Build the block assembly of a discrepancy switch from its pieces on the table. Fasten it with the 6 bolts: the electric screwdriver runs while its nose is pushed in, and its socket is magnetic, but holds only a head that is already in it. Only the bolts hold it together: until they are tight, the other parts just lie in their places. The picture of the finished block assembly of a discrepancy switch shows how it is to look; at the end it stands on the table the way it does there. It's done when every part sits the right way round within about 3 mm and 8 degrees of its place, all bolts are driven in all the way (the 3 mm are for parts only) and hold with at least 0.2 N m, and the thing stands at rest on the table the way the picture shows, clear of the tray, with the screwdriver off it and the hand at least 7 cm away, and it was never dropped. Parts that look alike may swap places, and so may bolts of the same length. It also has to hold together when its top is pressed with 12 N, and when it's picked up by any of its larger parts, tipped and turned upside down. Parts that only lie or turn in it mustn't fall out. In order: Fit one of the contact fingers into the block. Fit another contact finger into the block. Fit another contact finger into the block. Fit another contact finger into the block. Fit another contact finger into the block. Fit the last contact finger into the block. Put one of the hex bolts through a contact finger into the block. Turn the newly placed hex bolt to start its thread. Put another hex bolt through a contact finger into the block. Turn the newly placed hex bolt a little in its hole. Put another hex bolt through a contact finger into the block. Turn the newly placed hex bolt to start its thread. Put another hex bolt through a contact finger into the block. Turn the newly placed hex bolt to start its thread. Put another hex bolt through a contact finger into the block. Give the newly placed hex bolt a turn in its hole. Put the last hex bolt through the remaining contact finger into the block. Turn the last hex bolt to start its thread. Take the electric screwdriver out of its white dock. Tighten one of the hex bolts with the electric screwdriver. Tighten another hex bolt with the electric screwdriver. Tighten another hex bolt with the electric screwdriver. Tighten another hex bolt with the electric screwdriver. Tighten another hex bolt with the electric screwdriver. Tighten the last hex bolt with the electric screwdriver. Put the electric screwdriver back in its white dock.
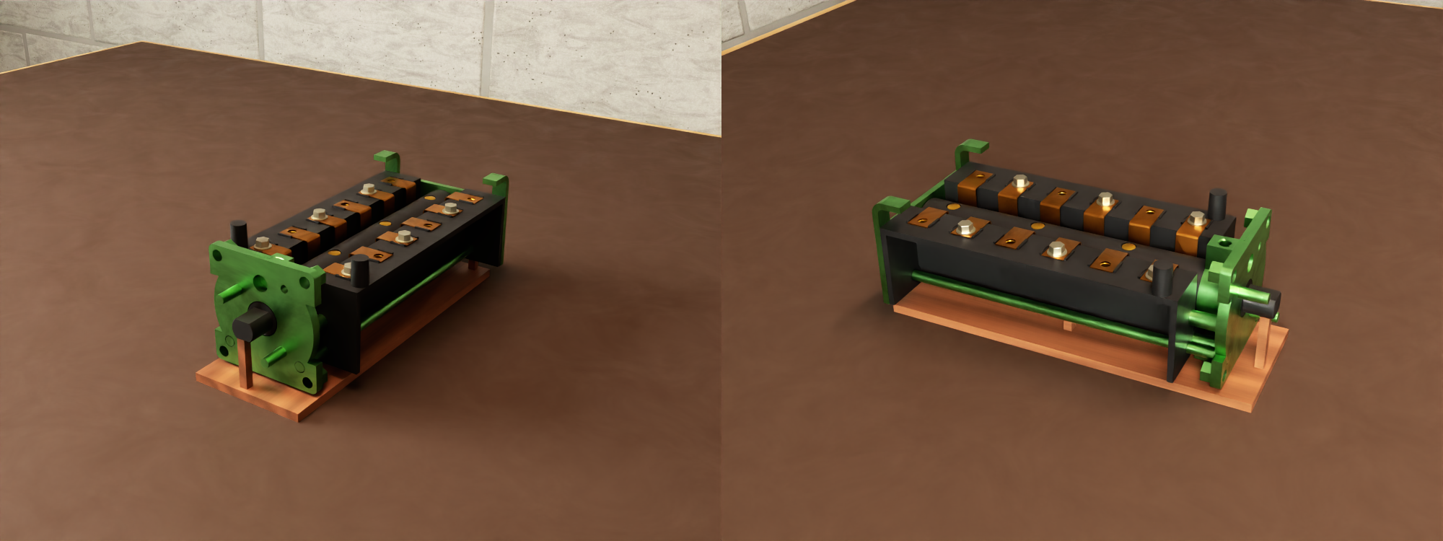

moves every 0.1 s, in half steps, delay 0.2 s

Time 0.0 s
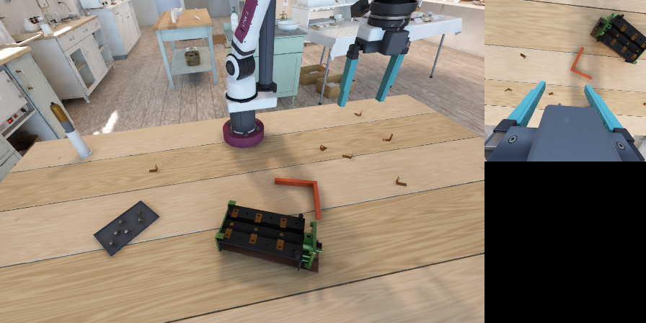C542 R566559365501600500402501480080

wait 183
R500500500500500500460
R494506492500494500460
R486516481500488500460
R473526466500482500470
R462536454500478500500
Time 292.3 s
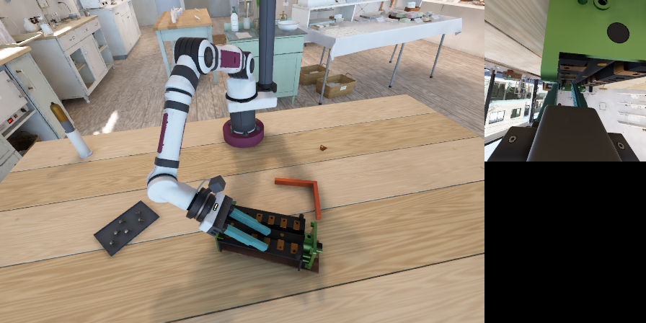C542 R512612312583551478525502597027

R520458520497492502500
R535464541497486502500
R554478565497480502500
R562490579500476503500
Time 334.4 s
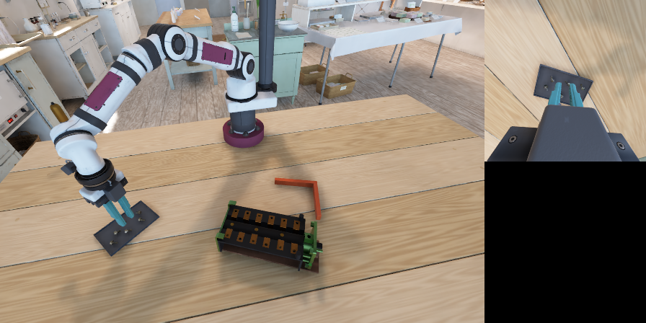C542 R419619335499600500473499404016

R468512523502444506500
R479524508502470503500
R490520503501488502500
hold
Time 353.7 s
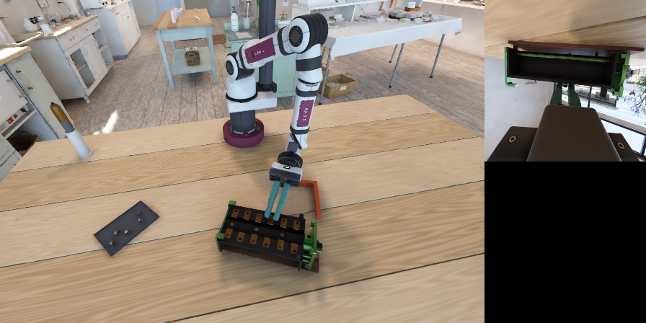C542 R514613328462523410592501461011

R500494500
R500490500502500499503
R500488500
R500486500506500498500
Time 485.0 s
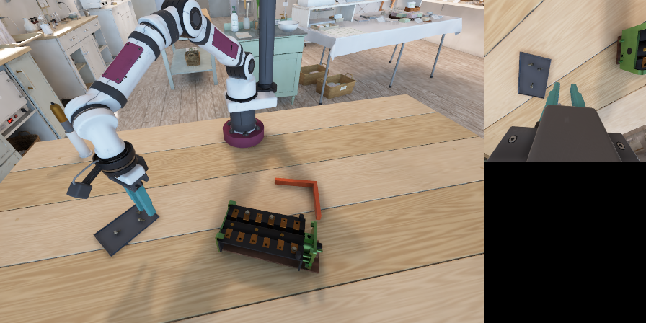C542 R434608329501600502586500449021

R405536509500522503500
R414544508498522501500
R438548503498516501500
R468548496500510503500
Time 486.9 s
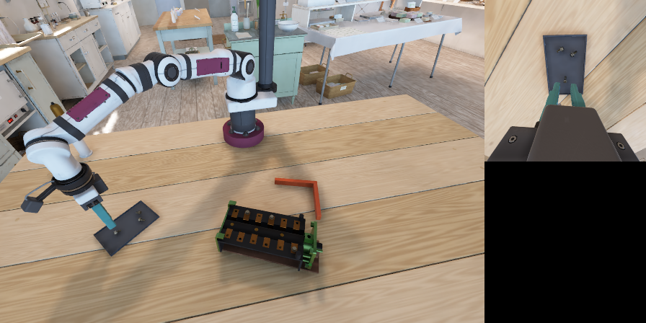C542 R409622331501600502573501432021

R493540493
R491538491
R494530495
R498520497
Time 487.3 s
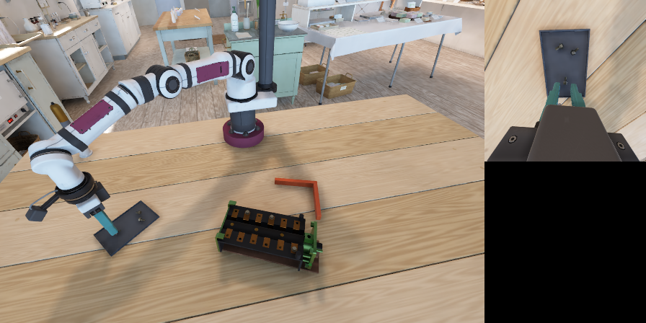C542 R408629330501600502572501431021

R499512498
R499506498
R499502498
hold
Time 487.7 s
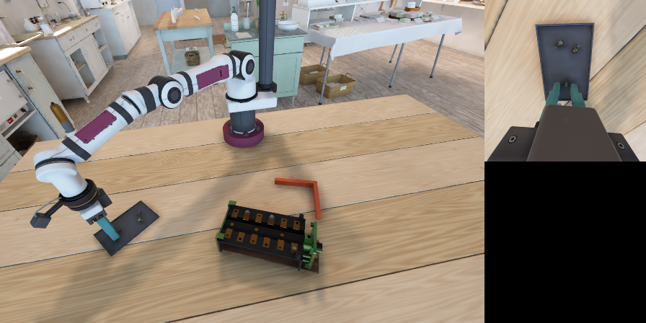C542 R408633330501600502572501431021

hold
R500502500500500500479
hold
hold
hold
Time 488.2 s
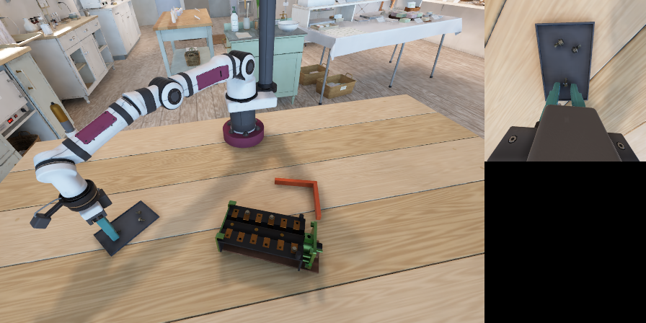C542 R408633330501600502572501431021

hold
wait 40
R500492500
R500480500
R502468499500492500500
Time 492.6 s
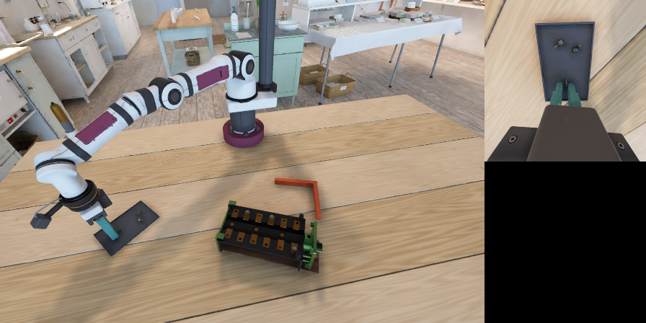C542 R408633330501600502572501431011

R502458499500480503500
R506454498499462506500
R515450497499444508500
R523450494500434510500
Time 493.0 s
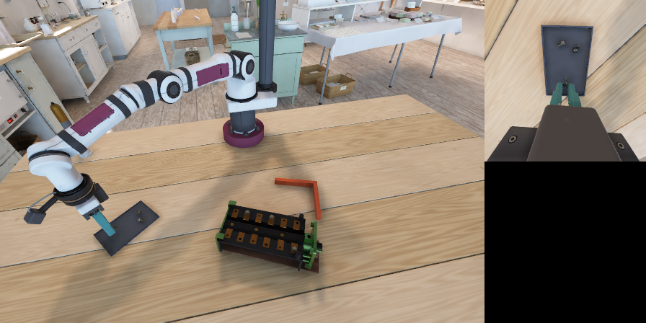C542 R408625329499600501580502439011

R529456492501430512500
R533462491503430510500
R535468490504432512500
R535472490505432514500
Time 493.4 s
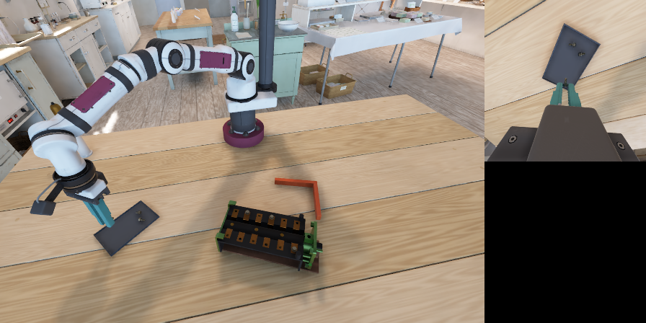C542 R413615327490599498599509486011

R537472490505432514500
R540474491506432515500
R540478491506432515500
R540480491509432516500
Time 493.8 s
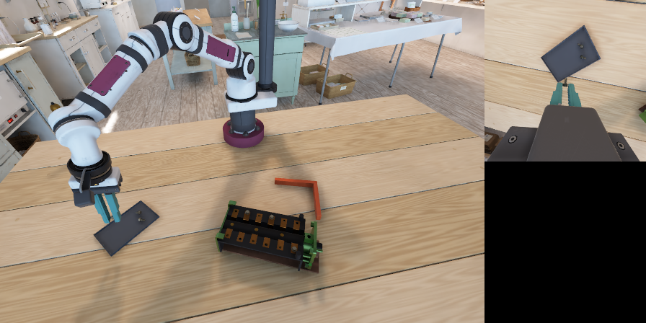C542 R422608324481598493590520538011

R540480491508434519500
R543482491510434520500
R543484491511434519500
R543486491512434521500
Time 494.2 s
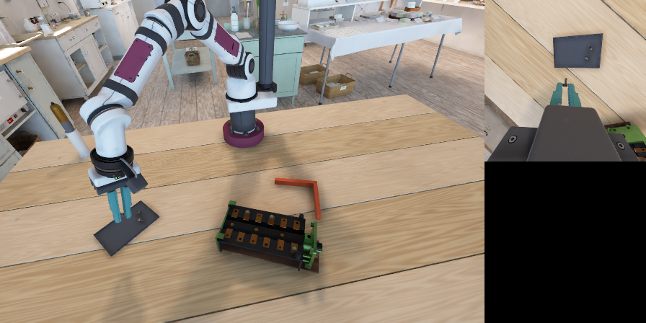C542 R431604322472595487556527579011

R543488491512436523500
R544488493513436525500
R545490494515436524500
R545492494516438525500
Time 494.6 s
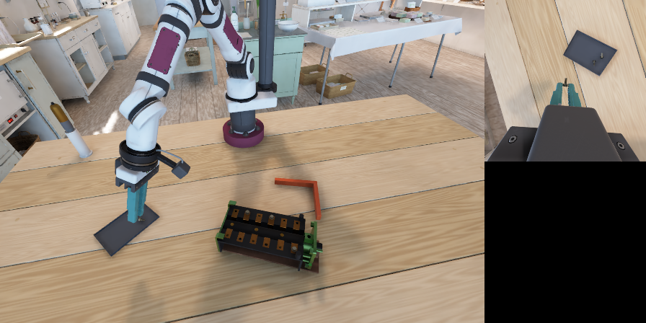C542 R442601320464591479505524597011

R545492494516438528500
R545492494517438530500
R545494494517440530500
R545494494518440532500
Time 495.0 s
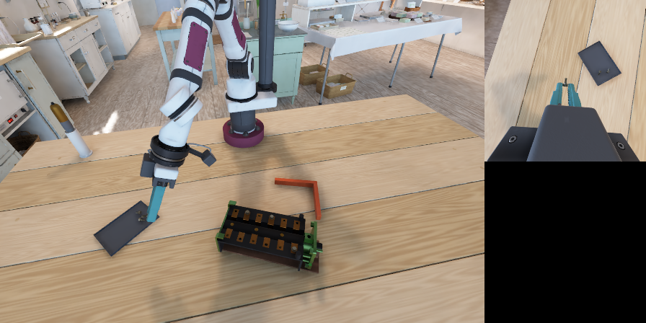C542 R452599319457585470454508589011

R545494494519442533500
R545496494517444534500
R545496497519444536500
R545496497520444538500
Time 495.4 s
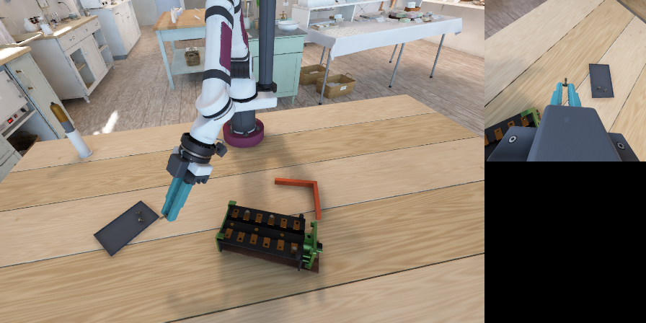C542 R463598318452578459419478554011

R543498498521446539500
R543500498521446539500
R543500498522448541500
R543500498522448544500
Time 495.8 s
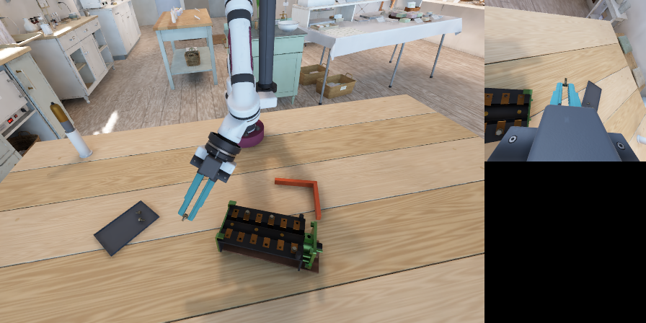C542 R471598318449571451415450517011

R543502498520450545500
R543504501521452546500
R543504501522452548500
R542504500524454547500
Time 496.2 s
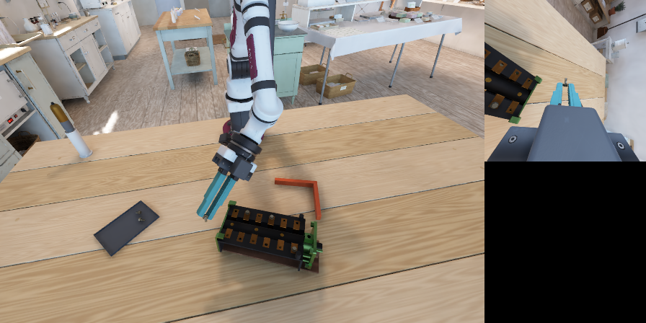C542 R480598318447562442438425477011

R540506501522456548500
R540508503522458551500
R538508502523458552500
R538508502523460552500
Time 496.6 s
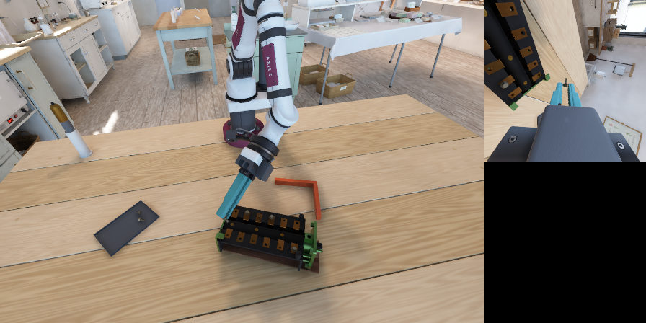C542 R489599319447553433483417447011

R537510503523462552500
R534512503523462555500
R534516503523464555500
R531518502524466557500
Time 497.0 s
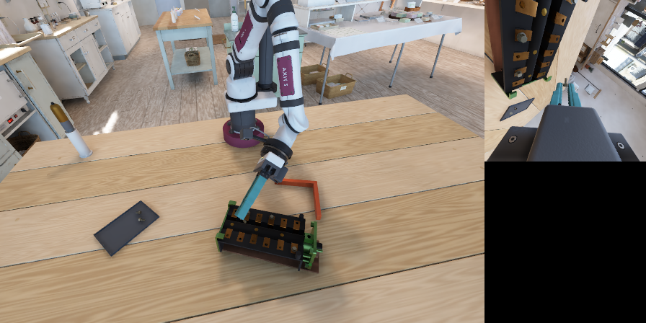C542 R497600319449544427533431435011

R530518503522468558500
R525520504521470556500
R520524503521474554500
R513522501518480546500
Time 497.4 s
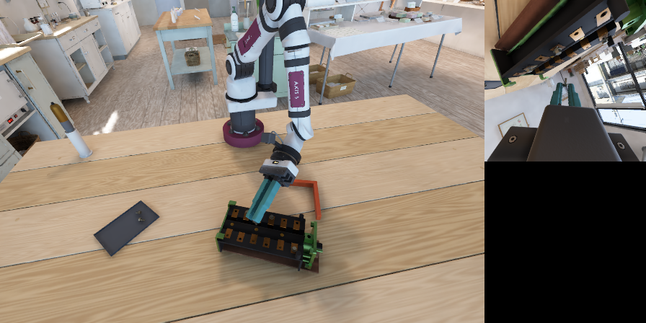C542 R504604320450536421572467440011

R506520501513484535500
R503514500508490521500
hold
hold
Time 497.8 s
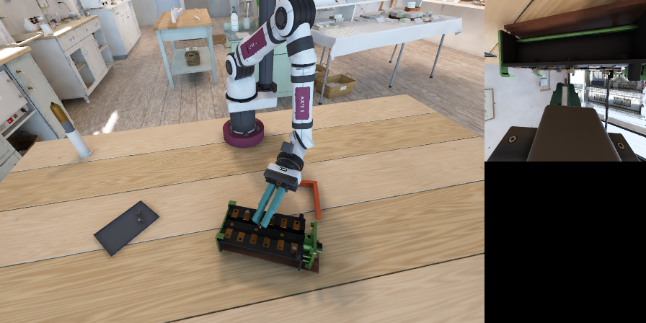C542 R506608320451530418586501449011

hold
hold
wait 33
R503500493
R510500476
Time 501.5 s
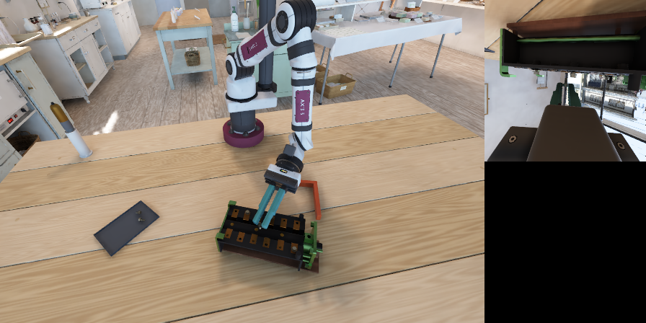C542 R506608320451530418586501449011

R514500465
R513502466
R510504473
R505510484
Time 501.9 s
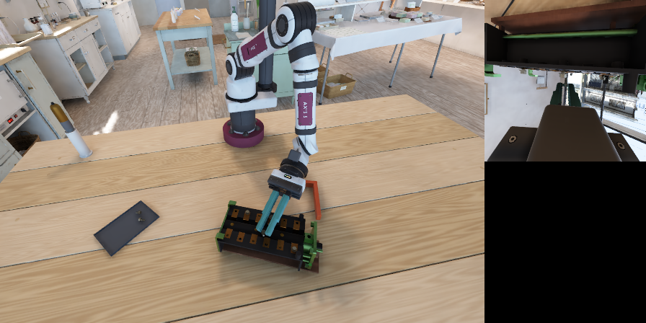C542 R508608313451530418586501449011

R503512493
R502508499
R500504500
R500504500
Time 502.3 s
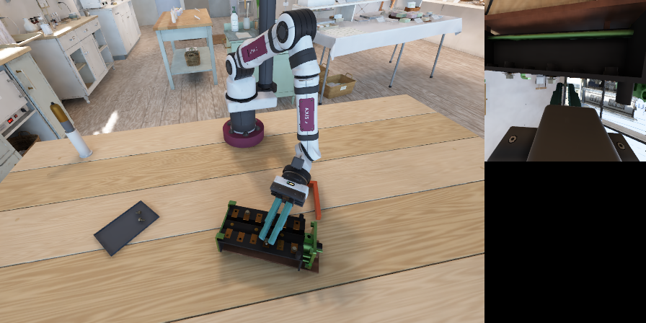C542 R509610311451530418586501449011

hold
R500502500
R500504500
R500504500
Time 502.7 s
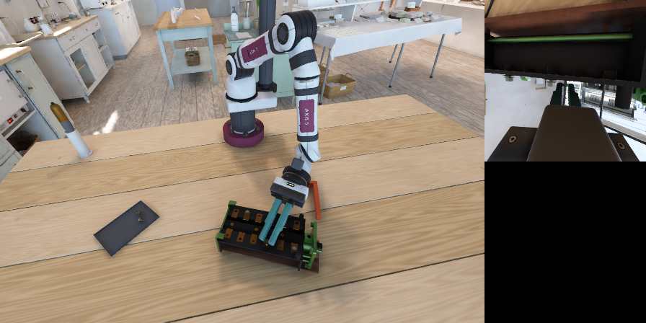C542 R509611311451530418586501449011

R500504500
hold
hold
hold
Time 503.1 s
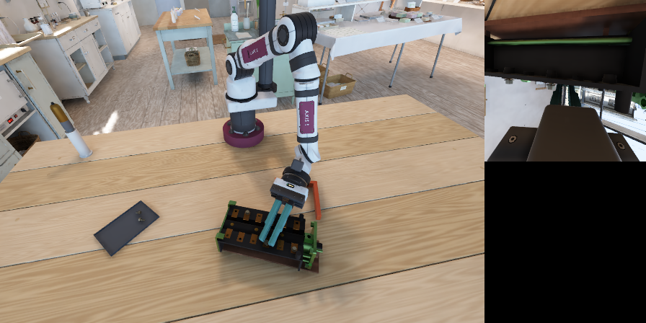C542 R509612311451530418586501449011

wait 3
R500502500
R501504502
R501506502
R500504500501500502500
R500504500
hold
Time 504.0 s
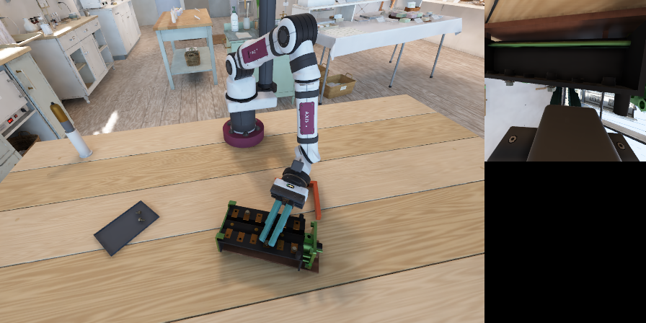C542 R509613311451530418586501449011

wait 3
R500504500
hold
hold
R501504502
R500504503
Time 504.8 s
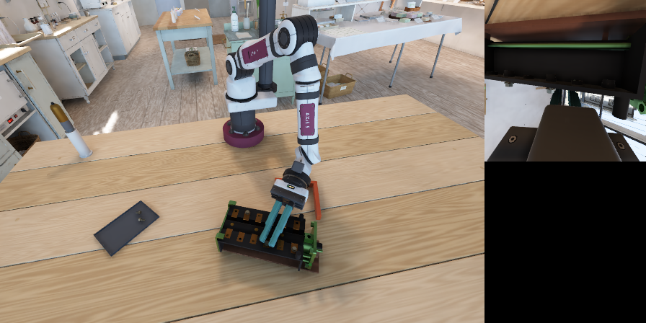C542 R509613311451529418586502449011

hold
hold
R497504502
R496504501
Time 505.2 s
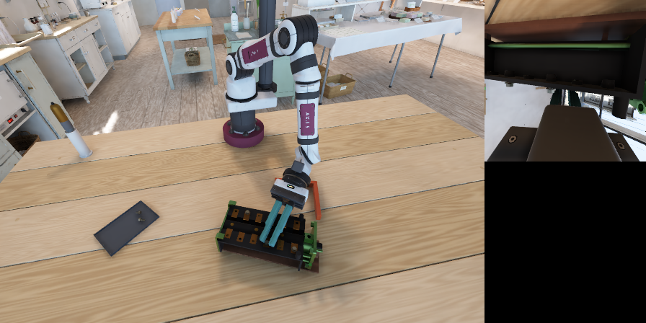C542 R509613311451529418586501449011

R499502498
hold
hold
hold
